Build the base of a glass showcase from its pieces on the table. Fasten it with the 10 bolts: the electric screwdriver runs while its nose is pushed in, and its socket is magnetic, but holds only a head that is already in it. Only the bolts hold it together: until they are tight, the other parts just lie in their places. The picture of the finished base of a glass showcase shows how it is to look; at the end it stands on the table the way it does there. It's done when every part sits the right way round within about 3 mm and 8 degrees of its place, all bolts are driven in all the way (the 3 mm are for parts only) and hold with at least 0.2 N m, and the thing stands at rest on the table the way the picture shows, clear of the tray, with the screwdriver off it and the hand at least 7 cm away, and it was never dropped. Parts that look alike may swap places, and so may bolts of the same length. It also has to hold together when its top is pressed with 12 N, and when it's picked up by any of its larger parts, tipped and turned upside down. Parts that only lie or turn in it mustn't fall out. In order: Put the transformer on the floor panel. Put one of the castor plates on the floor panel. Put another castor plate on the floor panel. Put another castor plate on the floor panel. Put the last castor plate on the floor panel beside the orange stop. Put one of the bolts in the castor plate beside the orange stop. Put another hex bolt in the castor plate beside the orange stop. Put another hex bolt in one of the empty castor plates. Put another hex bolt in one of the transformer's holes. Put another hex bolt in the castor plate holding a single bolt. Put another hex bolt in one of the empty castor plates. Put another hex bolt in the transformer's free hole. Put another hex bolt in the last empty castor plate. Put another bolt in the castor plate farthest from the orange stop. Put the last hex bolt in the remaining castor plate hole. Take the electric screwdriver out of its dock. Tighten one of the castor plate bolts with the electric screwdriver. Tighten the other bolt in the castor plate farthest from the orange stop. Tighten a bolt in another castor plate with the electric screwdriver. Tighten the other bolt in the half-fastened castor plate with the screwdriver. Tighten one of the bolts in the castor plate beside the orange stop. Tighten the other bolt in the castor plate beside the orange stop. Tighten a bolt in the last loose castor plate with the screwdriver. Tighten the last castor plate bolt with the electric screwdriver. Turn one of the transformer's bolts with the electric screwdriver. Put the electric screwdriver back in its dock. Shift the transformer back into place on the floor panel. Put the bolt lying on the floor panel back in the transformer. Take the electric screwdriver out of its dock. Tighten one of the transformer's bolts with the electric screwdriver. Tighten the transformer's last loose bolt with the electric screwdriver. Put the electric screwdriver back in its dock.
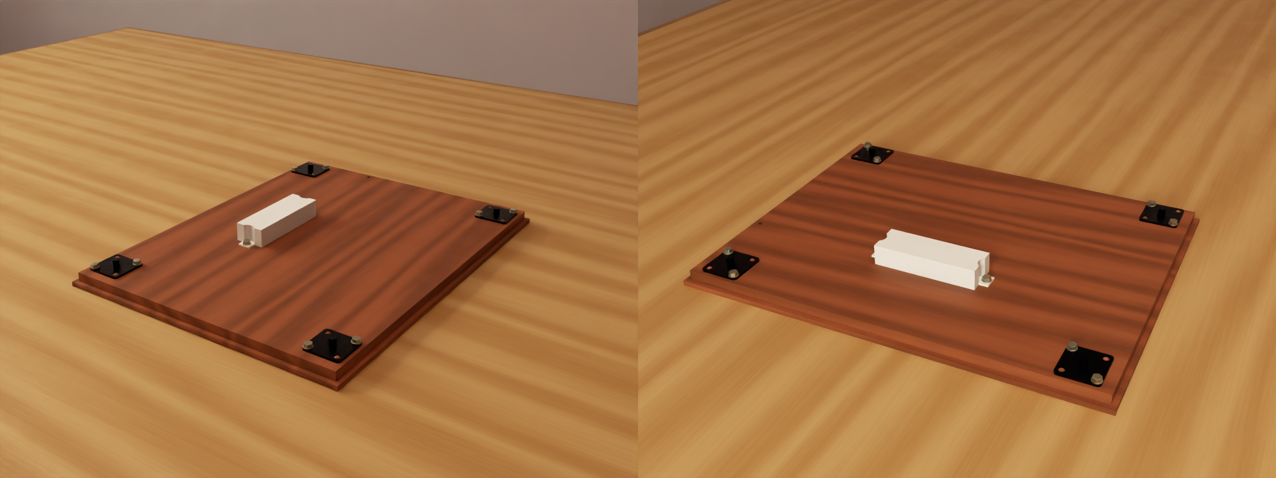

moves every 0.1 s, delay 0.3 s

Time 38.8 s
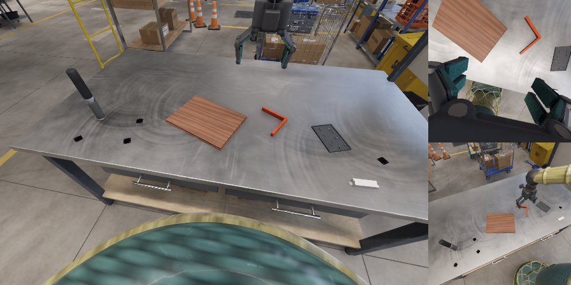C550 R534559373500600500598500481112e558451267

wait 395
R500498500
R501495500500500500484
R505492497
R511492494
R520502490
R529513486500499500500
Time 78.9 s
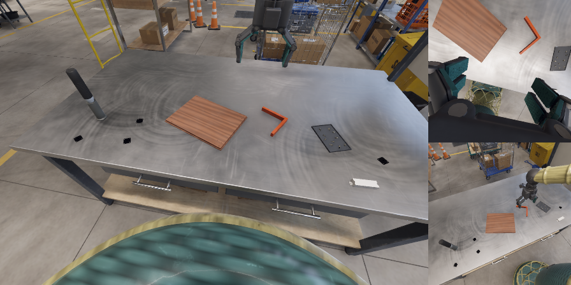C550 R535558373500600500598500481109e559451266

R536521484
R542525481
R543527480500499500500
R543527479
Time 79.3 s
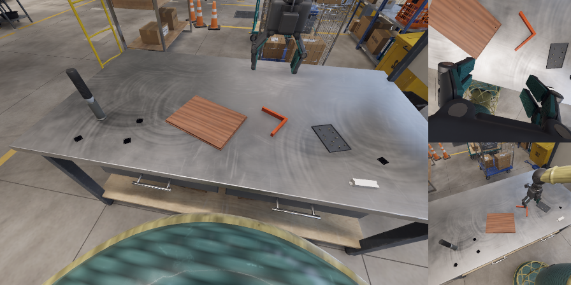C550 R545560368499600500598501482096e564450262

R540527479
R538527480500499499500
R540527480
R543527479e526504495
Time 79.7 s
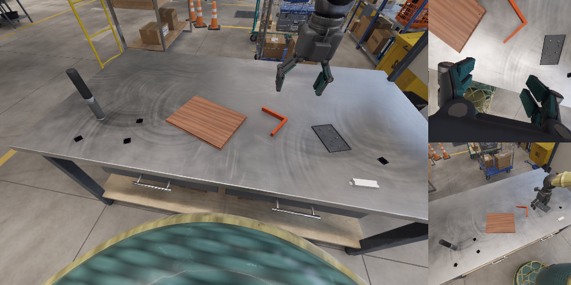C550 R564572360499600500599501483096e575450259

R544528479500499499500
R542528480
R540528480
R540527480500499499500
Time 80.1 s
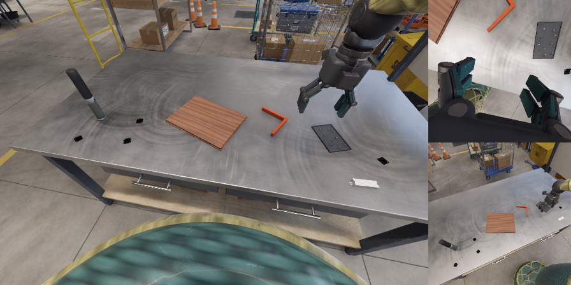C550 R582584351499600500599501484096e586452257

R541527479
R543528478
R543528478500499499500e527511499
R543528479
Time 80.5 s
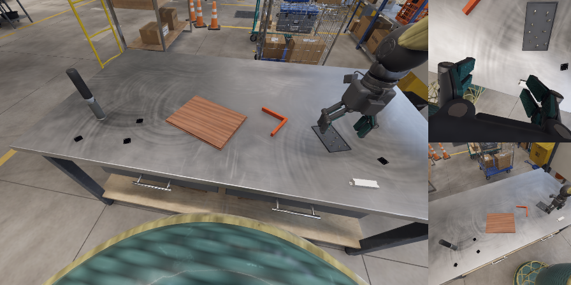C550 R600597342499600500599501486096e597454256

R543528480
R543528481
R539529483500499499500
R535530484
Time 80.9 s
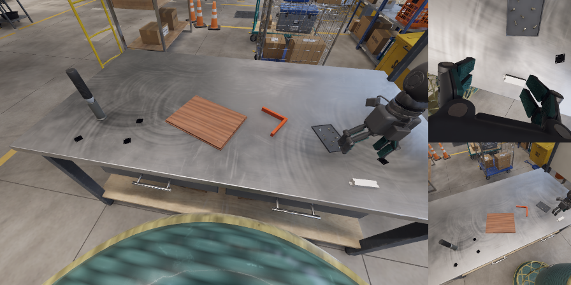C550 R618609333499600500599501487096e609459255

R526529487e519514511
R517527491
R508518495
R503509498
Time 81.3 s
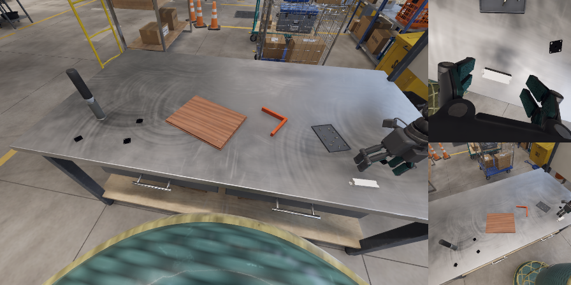C550 R634622325499600500599501488096e620465256

hold
R500500500
hold
hold
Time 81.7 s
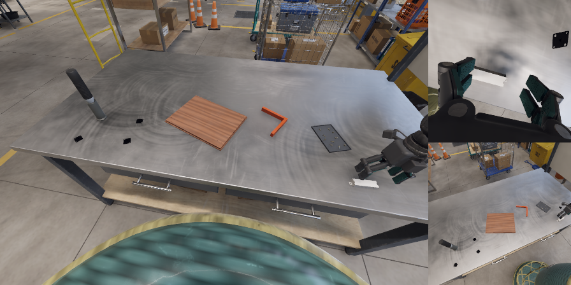C550 R638629323499600500599501488096e625469261

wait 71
R499500500
R498500500
R495500500
R491501500
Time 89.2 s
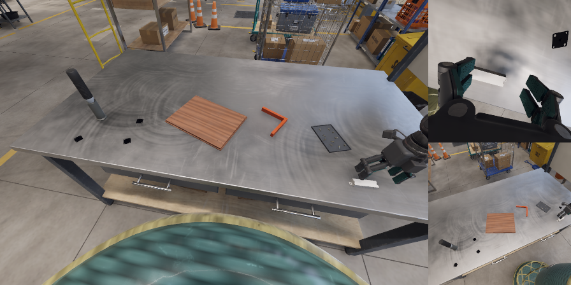C550 R638629323500600500599500488096e625469261

R488503499499500500500
R489506499
R493509500
R497511500
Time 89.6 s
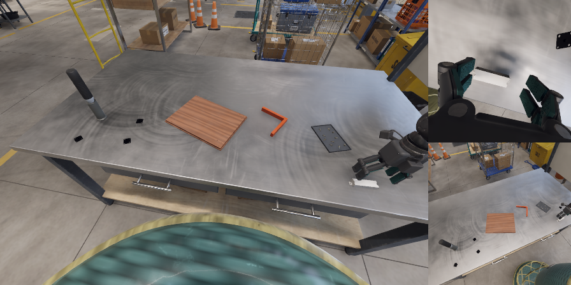C550 R635630323500600500599500487096e624469262

R499511500
R499509501
R499507500
R499504500
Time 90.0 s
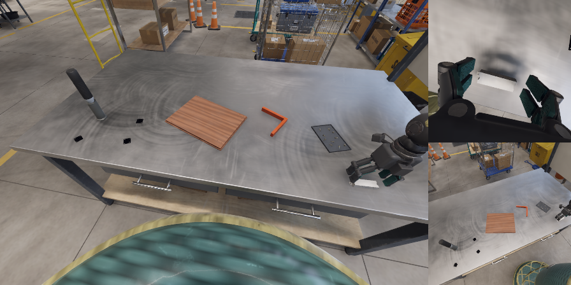C550 R633634323500600499599500487096e622470267

hold
hold
R500500500500500500470
hold
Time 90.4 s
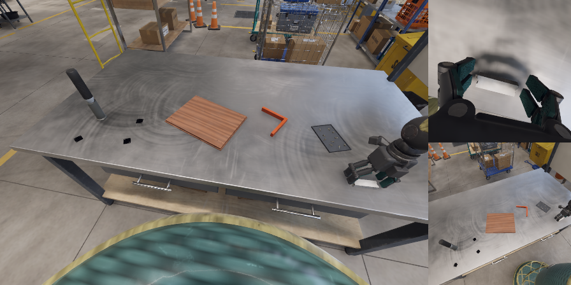C550 R632637323500600499599500487096e622471270

hold
hold
hold
hold
hold
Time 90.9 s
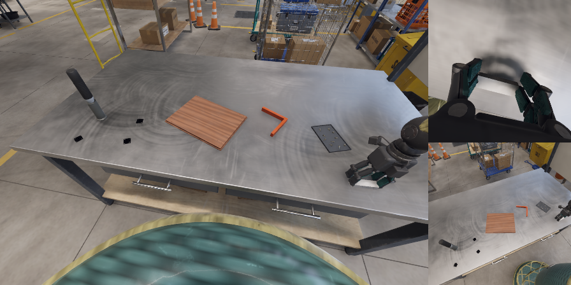C550 R632637323500600499599500487076e623472271

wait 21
R499497500
R500494501
R500484500
R500472500
R499465499e495486466
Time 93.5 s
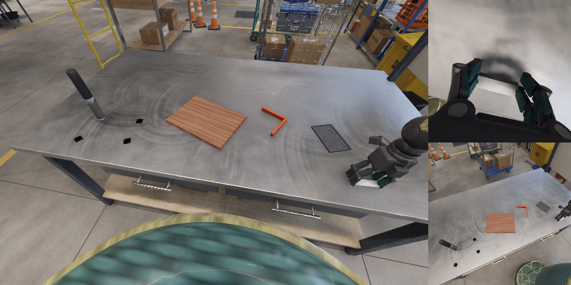C550 R632636323500600499599500487076e622471270

R498463500
R499471500
R499482500
R499493500
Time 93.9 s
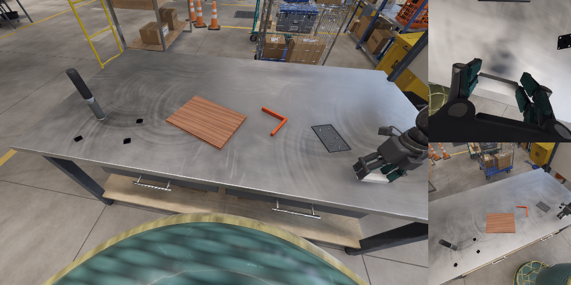C550 R632624323500600500599500488076e621466260

R500498501
hold
hold
hold
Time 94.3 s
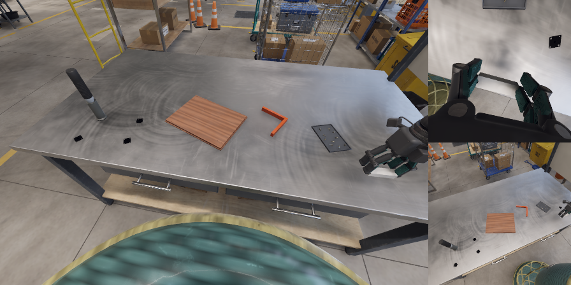C550 R632617323500600499599500488076e619463252

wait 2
R498499503
R497499508e503502502
R495499513
R493499518e506505508
R490499522e508507510
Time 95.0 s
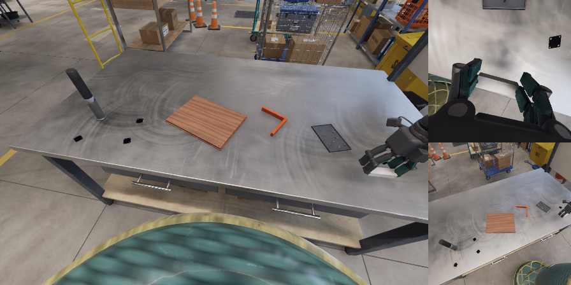C550 R632617324500600499599500488076e619463253

R487500526e508508513
R484500530e508509516
R481500534e508511519
R478501536e507512521
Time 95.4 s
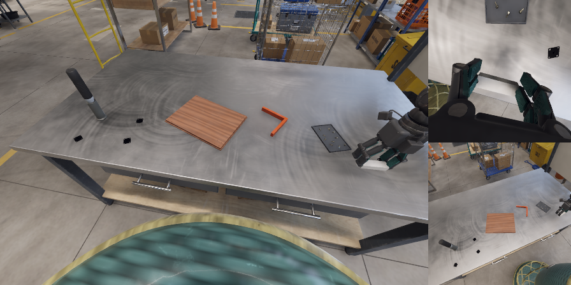C550 R629617331500600499599500488076e621466257

R475502537e507513524
R471502537e506514526
R468503537e504515527
R465503538e503517529
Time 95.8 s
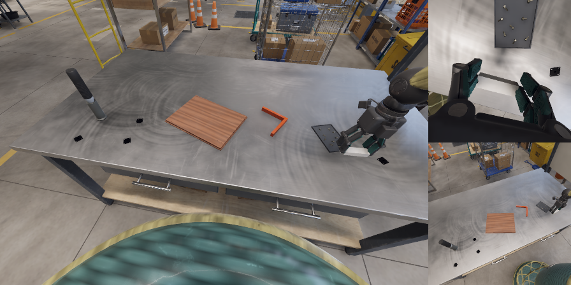C550 R621617345500600499599500488076e623470265

R462504539501501500500e502518531
R459505537501502501500e500519532
R456505536501502501500e498520533
R453504535501502501500e496521534
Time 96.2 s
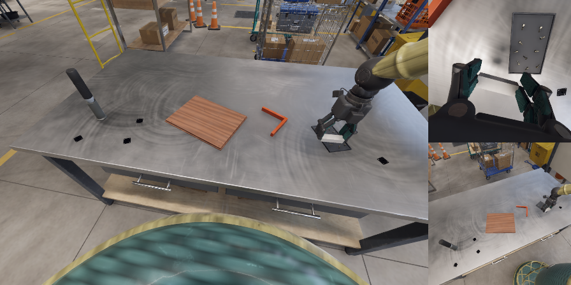C550 R608618362500600499599500487076e624477278

R450505535501502500500e494522535
R448505533501503500500e492524536
R446505531501503501500e490524535
R444504529501504501500e488525535
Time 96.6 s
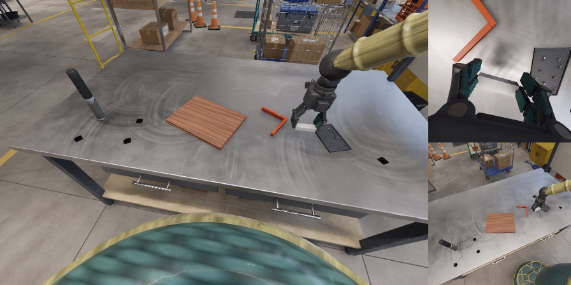C550 R589621378500600499599500485076e623485293

R443503527501505501500e487526534
R443502525500505501500e486527533
R443501523500505500500e484528532
R444500520501506500500e483527530
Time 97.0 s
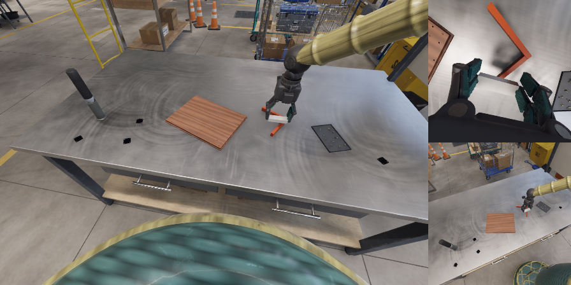C550 R566623391500600499598499480076e618495309

R446498518501507501500e483526528
R448496516501507501500e483526526
R451496514500507500500e482526524
R454496512500508500500e482525522
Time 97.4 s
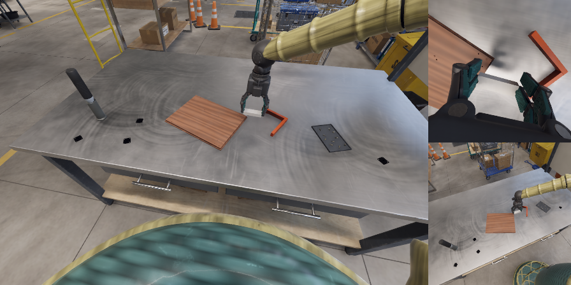C550 R541623401501600499596499471076e610507323

R458495511501508501500e483524519
R463495510501507501500e485521516
R469494508500507500500e486519514
R473494507500507500500e487517513
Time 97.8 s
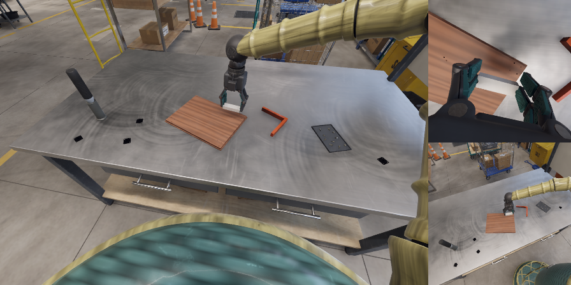C550 R520621408501600499592499461076e602518334

R477496505500506500500e489515510
R482496505501505500500e491512508
R486497503501504500500
R491497502500503500500e496506503
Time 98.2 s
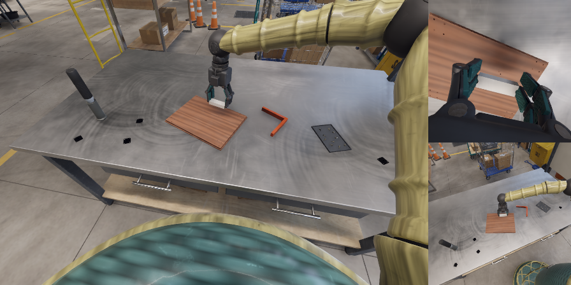C550 R506619412500600499587499451076e596526340

R495499501
hold
hold
hold
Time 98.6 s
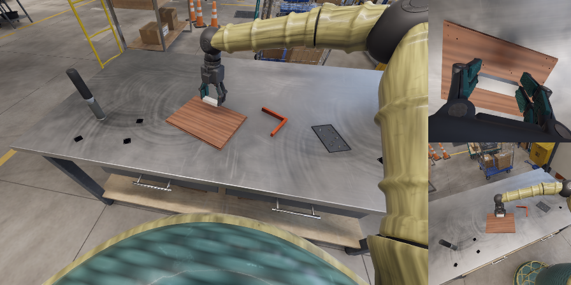C550 R500617413501600500584499445076e592530343

hold
hold
hold
R500501499
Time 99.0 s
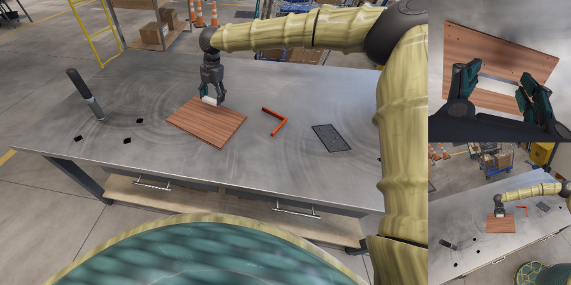C550 R499617414501600499584499445076e592530343

R500503499
R500508500
R499513500
R500518500
R500519499e502511504
R500517499
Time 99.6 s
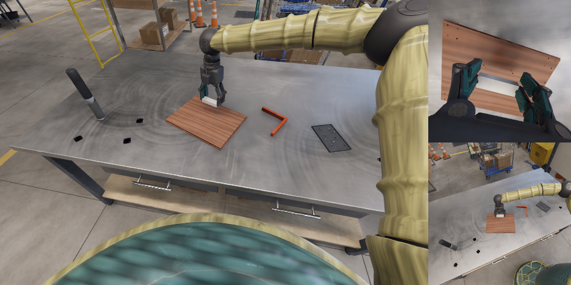C550 R499619413501600499584499445076e592531343

R500514500
R500508500
R500502500
R500500500
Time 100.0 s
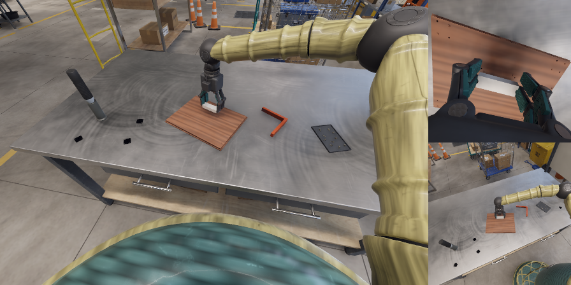C550 R499627413501600499584499445076e591536345

hold
hold
hold
hold
hold
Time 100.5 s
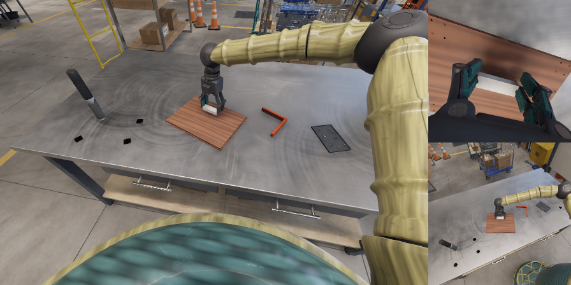C550 R499630413501600499584499445076e591536345

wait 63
R500500500
hold
R501502501
R502504503
R502506503500501501500
R501507502
R501507501
R500506500
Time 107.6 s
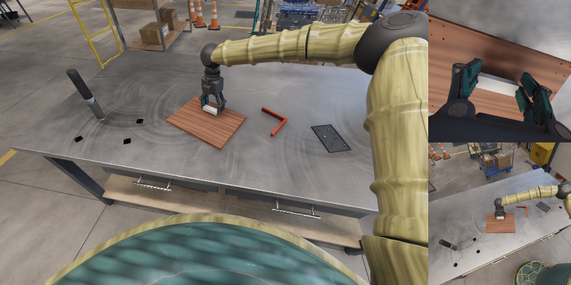C550 R500631414501600499584499445076e591537345

R500505500
hold
hold
R500500500
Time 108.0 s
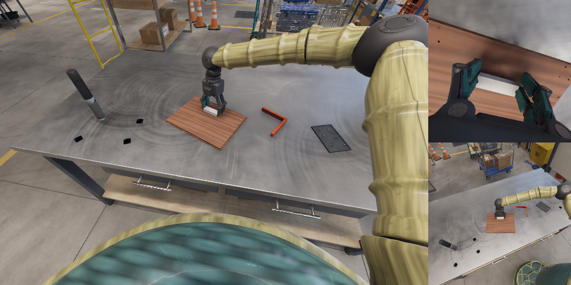C550 R500634415500600499583500445076e591538346

Re501503500
hold
hold
hold
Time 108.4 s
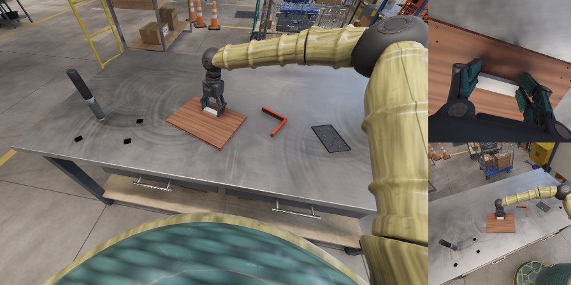C550 R500634415500600499583500445076e591539346

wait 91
R500500500500500500518
hold
hold
hold
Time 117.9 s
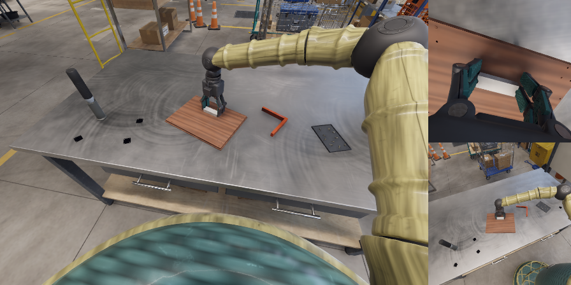C550 R500634415500600499583500445076e592539346

hold
hold
hold
hold
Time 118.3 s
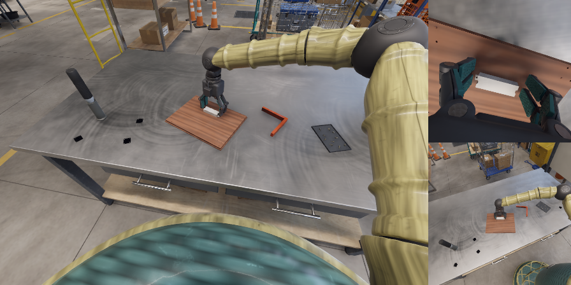C550 R500634415500600499583500445094e592539346

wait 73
R500499500
R500497500
R499493500
R499482500
R499472499e501487495
R500466499
R501467499500500500460e502485494
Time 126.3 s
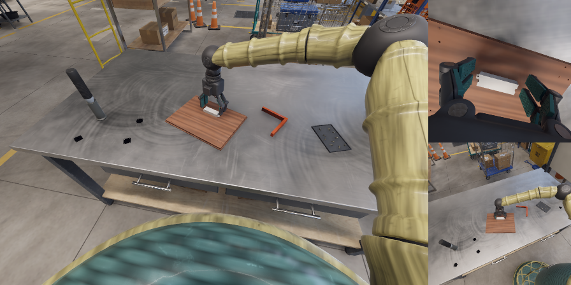C550 R500632415500600499583500445094e591538346

R500475500500500500460
R500487500500500499460
R500495500
R500499500500500500500
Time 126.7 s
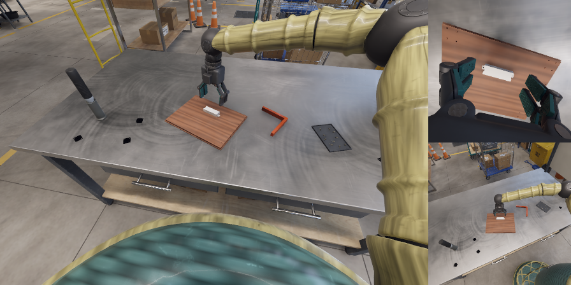C550 R500617415499600500583500445094e592531343

hold
R500500500500500500460
R499500500500500500460
R499499499500500500468
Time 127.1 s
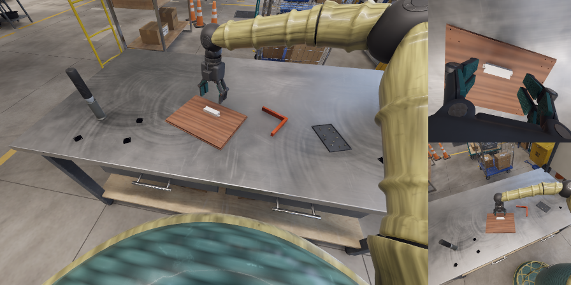C550 R500615415500600500583500445073e592529342

hold
R500500500
hold
hold
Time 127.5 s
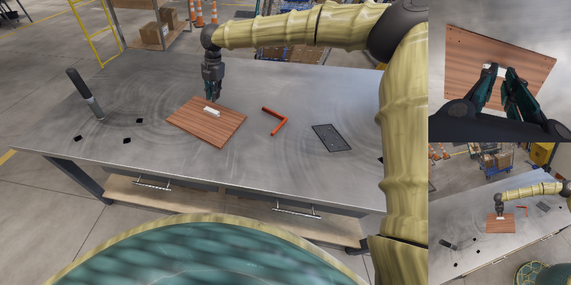C550 R500615414500600500583500445016e592529342

hold
R501500500
R504501500
R510503499500500499500
R516505499499500498500e505493497
R521506500499500498500e505489495
